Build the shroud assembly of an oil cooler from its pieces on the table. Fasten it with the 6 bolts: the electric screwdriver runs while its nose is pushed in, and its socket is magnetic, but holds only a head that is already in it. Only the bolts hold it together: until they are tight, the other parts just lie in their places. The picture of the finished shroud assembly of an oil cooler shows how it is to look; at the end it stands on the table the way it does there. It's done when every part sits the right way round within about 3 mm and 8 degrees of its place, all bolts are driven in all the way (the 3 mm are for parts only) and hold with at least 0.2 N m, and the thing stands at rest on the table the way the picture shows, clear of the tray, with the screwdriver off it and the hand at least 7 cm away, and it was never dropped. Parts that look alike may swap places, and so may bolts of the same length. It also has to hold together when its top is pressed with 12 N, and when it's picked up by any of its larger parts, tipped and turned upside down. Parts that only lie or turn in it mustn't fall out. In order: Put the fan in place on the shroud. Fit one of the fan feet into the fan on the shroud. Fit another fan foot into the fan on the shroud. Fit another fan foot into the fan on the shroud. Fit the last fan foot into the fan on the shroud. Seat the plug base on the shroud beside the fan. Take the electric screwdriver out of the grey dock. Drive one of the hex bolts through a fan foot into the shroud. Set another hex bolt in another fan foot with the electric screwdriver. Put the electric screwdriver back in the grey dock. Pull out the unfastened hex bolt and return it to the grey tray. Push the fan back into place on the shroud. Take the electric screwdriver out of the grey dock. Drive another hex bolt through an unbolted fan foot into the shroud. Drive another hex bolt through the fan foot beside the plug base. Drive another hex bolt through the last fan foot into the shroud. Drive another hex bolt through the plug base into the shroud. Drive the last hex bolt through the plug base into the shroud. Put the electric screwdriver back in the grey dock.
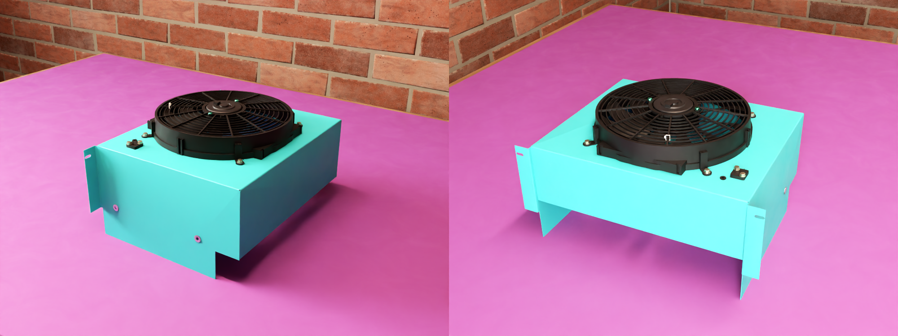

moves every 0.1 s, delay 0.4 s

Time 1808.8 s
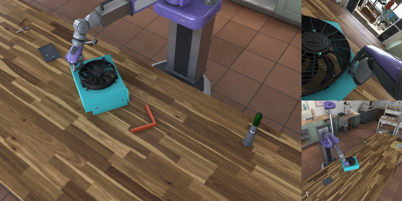C550 R402800553508600500447505415000t517545602i520551601m507533570r492529563l483531557e430747593

hold
hold
hold
hold
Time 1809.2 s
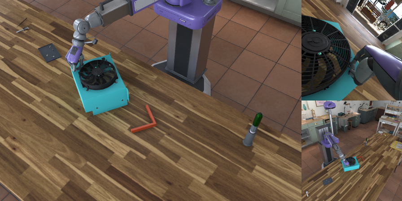C550 R402800553508600500447505415000t517545602i520551601m507533570r492529563l483531557e430747593

hold
hold
hold
hold
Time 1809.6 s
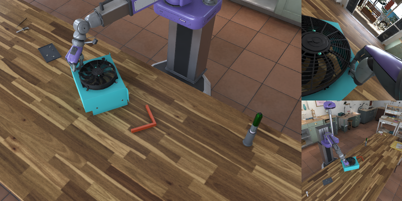C550 R402800553508600500447505415000t517545602i520551601m507533570r492529563l483531557e430747593

hold
hold
hold
hold
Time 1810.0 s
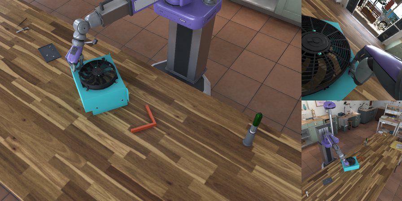C550 R402800553508600500447505415000t517545602i520551601m507533570r492529563l483531557e430747592

hold
hold
hold
hold
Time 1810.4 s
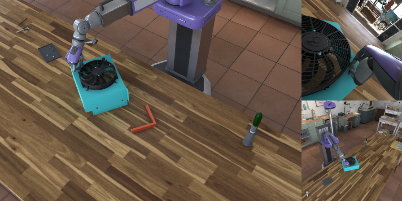C550 R402800553508600500447505415000t517545602i520551601m507533570r492529563l483531557e430747593

hold
hold
hold
hold
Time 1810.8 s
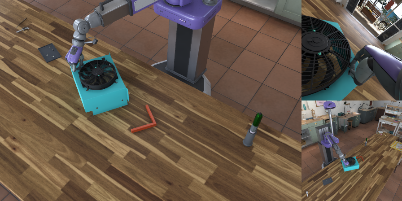C550 R402800553508600500447505415000t517545602i520551601m507533570r492529563l483531557e430747593

hold
hold
hold
hold
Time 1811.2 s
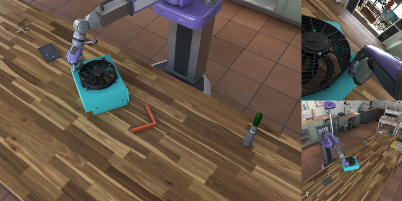C550 R402800553508600500447505415000t517545602i520551601m507533570r492529563l483531557e430747593

hold
hold
hold
hold
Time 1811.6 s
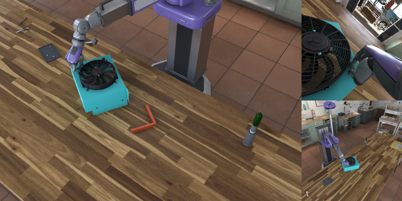C550 R402800553508600500447505415000t517545602i520551601m507533570r492529563l483531557e430747593

hold
hold
hold
hold
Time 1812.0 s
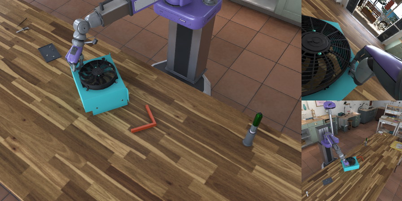C550 R402800553508600500447505415000t517545602i520551601m507533570r492529563l483531557e430747593

hold
hold
hold
hold
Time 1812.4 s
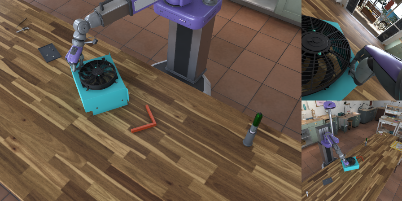C550 R402800553508600500447505415000t517545602i520551601m507533570r492529563l483531557e430747593

hold
hold
hold
hold
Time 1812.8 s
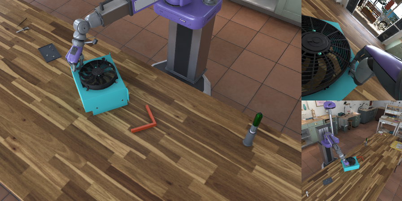C550 R402800553508600500447505415000t517545602i520551601m507533570r492529563l483531557e430747593

R500499501t503513491i503488490
R500497501t502511493i502490492
Rt502509494i502491493m500500501r500500501l500500501
Rt501502498i500498498m500501507r500500506l500500505
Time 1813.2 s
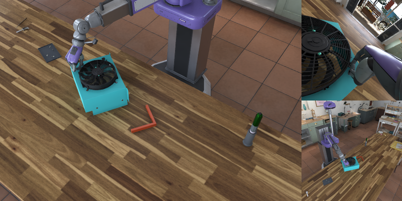C550 R402800553508600500447505415000t517545602i520551601m507533570r492529563l483531557e430747593

Rt501494502i499506502m500502509r500501507l499501511
Rt501491504i499509503m500502510r499502512
Rr499502508
Rt499496500m499502507r500501506
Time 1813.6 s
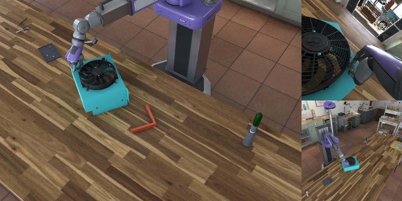C550 R402800553508600501447505415000t517545602i520551601m507533572r492529565l483531559e430747593

Rm499502506r500501503l500501503
Rt500500499
Rt500497500i499502500
Rt500496501i499503500
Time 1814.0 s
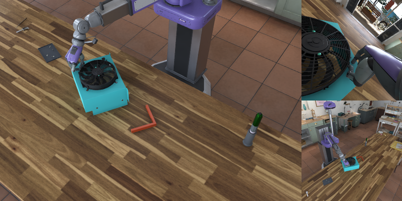C550 R402800553508600500447505415000t518536605i519560604m507535583r491531576l482532568e430747593

Rt500496500
Rt500498500
hold
hold
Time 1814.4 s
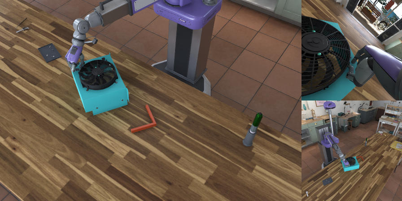C550 R402800553508600500447505415000t517534604i518562604m506537587r491532578l482532570e430747593

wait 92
R501496500
R501488500
R500479501
R500472501
R500469501
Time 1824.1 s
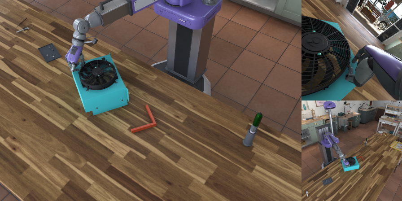C550 R402799553508600500447505415003t518532604i518563604m506537587r491532578l482532570e431746593

R500472501
R500478501
R500487501
hold
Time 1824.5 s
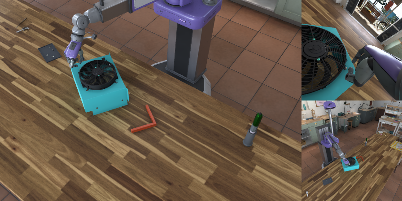C550 R402789553508600500447505415003t518532604i518563604m506537587r491532578l482532570e431738593

hold
hold
hold
hold
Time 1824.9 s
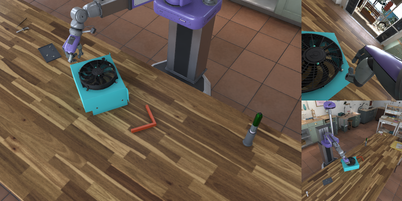C550 R402783553508600500447505415003t518532604i518563604m506537587r491532578l482532570e431733593

B500495500
B501488500
B502480500
B502472500
B503464500
B504457500
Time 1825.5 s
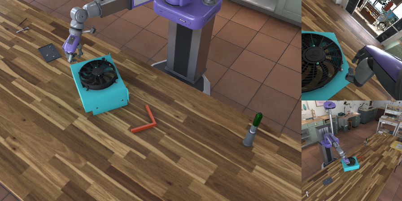C550 R400783554508600501447505415003t518532604i518563604m506537587r491532578l482532570e428733594

B504451500
B504445500
B505440500
B505437500
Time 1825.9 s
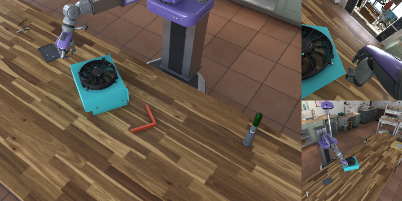C550 R387783562508600501447505415003t518532604i518563604m506537587r491532578l482532570e416733602

B505434501
B506431501
R500499501 B506429500
B506429500
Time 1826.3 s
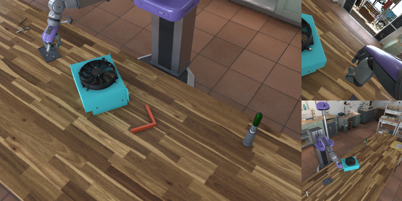C550 R366783576508600501447505415003t518532604i518563604m506537587r491532578l482532570e394733616

B505430500
B505433500
B505435500
B505439500
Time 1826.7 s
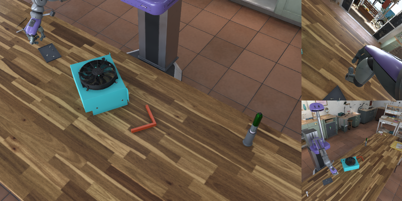C550 R340783592508600500447505415003t518532604i518563604m506537587r491532578l482532570e368733632

B505443500
B504449500
B504454500
B503461500
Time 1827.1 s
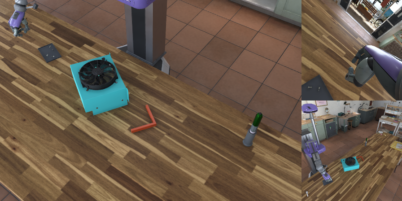C550 R316783608508600500447505415003t518532604i518563604m506537587r491532578l482532570e344733647

B503468500
B502475500
B501484500
B500493500
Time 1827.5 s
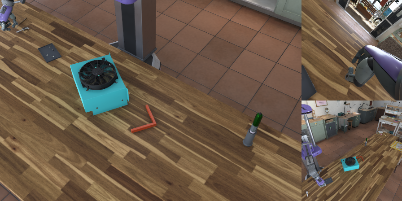C550 R298783619508600500447505415003t518532604i518563604m506537587r491532578l482532570e327733658

hold
hold
hold
hold
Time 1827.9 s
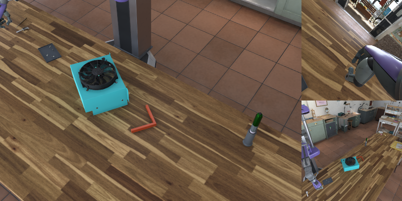C550 R292783623508600500447505415003t518532604i518563604m506537587r491532578l482532570e321733662

hold
hold
hold
hold
hold
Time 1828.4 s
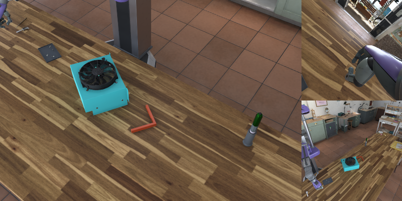C550 R292783623508600500447505415003t518532604i518563604m506537587r491532578l482532570e321733662

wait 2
Rt500499501i499502502
Rt501494507i498509509
Rt501483514i497523515
Rt499469516i497530512
Rt499468511i499530504
Rt500477503
Rt500487500
hold
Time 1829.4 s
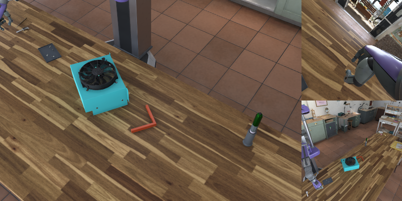C550 R292783623508600500447505415031t518515618i515585619m506537587r491532578l482532570e321733662

Rt497497500
hold
Rt498500500
hold
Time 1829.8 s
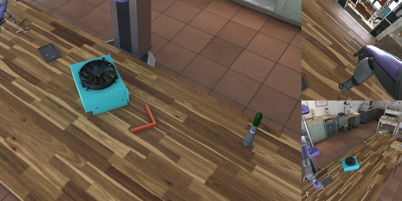C550 R292783623508600500447505415064t518491622i515603618m506537587r491532578l482532570e321733662

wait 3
R502499500500500501500t500502500i500498501
R508499495499500505500t500506500i500495502
R517500490498500509500t500509500i500493502
R528501483498499514500t500510500i500491502
R535501478498498518500t500510500i500490502
R539501475497497519500t500511500
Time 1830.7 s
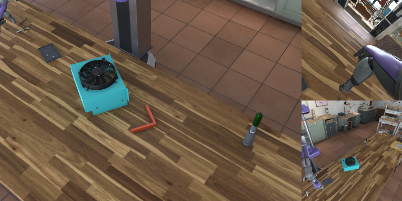C550 R293783622507600500447504415064t515491622i515602619m506537587r491532578l482532570e323733662

R538502475497496519500t500511500i500495501
R537503477496495518500t500509500i500494501
R536502478495494518500t500507500i500492501
R533501481494494517500t500505500i500490501
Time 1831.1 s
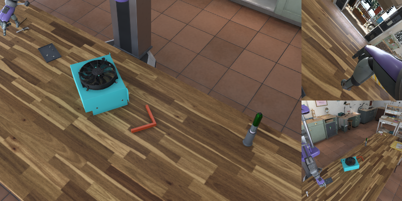C550 R304784614485599498449491414046t515503622i515591622m506537587r491532578l482532570e344737657

R530501482494493517500t500504500i500489500
R529502483493491515500t500504500i500489500
R529503483492489514500t500505500
R529503483490487512500t500506500i500493500
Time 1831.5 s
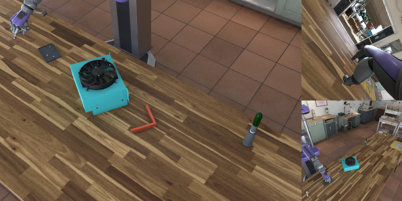C550 R318784604460591491460474412031t515514622i515583623m506537587r491532578l482532570e364744654

R529504483490486510500t500507500i500494500
R526503485489487509500t500507500i500494500
R525503486489487509500t500509499i500495499
R524502488489487509500t500505500
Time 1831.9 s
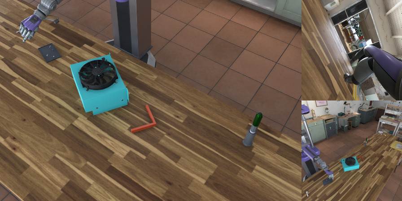C550 R330785595443579475480458412019t515520622i515571623m506537587r491532578l482532570e375753655

R524502488489487509500t500504500i500498500
R522502488490487509500t500503500i500501500
R521501488491486510500
R521501489493485510500i500502500
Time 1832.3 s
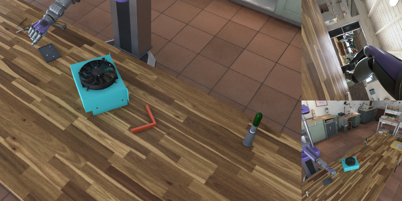C550 R341786588440565453504444417006t515529622i516563622m506537587r491532578l482532570e380762657

R522502489495484509500t500506498i500495499m500499498r500499498l500500499
R522502489496483508500t501510497i502490498m500498496r500499496l501499496
R523503489498482509500t501512496i502488497m500498496r500499496
R522502489499482509500t500496502i500503501m500501502r500500501l500500502
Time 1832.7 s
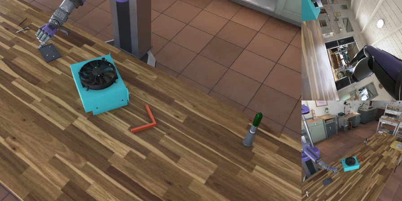C550 R351786582443548434528436429003t515532622i516564622m506537587r491532578l482532570e381770656

R520501489499483509500l500501502
R519500489499483509500l500501502
R519499489500483509500i499502500l500501502
R518499489500483508500
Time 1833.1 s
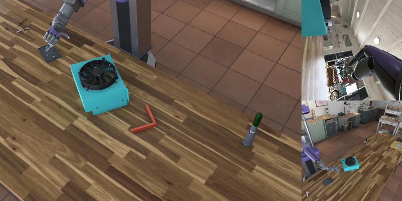C550 R362786577455538419553438441000t516541619i517554620m506535584r491531575l483531567e379773654

R517499489500482508500
R517499490501482508500
R516499490501483508500
R516499490501483508500i500499500
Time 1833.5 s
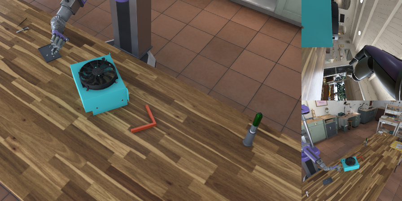C550 R371787571471533410573447457001t515534622i516562622m506537587r491531578l482532570e375774648

R515500490501482508500
R515499491501482508500i500501500
R515499491501482508500i500501500
R514499491502483508500
